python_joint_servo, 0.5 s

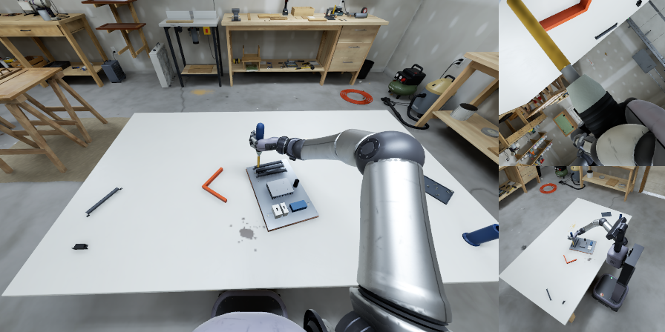R joints 114 17 18 76 -93 52 -56, 665 -25 960, 92 39 -9, -40 90 -14, 0, tips 14 55 98, 18 60 105, 4 32 102, -11 44 100. Torso joints 737. Base. Head 0 50. Camera 129 4 1406, 65 0 -76, 0 -100 0
arm.servo_j([1.990, 0.303, 0.312, 1.326, -1.617, 0.904, -0.985])
arm.gripper.move(0.000)
arm.move_thumb(0.014, 0.055, 0.098)
arm.move_index(0.018, 0.060, 0.105)
arm.move_middle(0.004, 0.032, 0.102)
arm.move_ring(-0.011, 0.044, 0.100)
torso.move(0.737)
base.move(0.000, 0.000, 0.000)
head.move(-0.001, 0.866)

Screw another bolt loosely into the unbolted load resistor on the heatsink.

arm.servo_j([1.993, 0.304, 0.310, 1.329, -1.619, 0.904, -0.979])
arm.move_thumb(0.015, 0.067, 0.091)
arm.move_index(0.017, 0.052, 0.103)
arm.move_middle(0.004, 0.030, 0.100)
base.move(0.003, -0.098, 0.004)
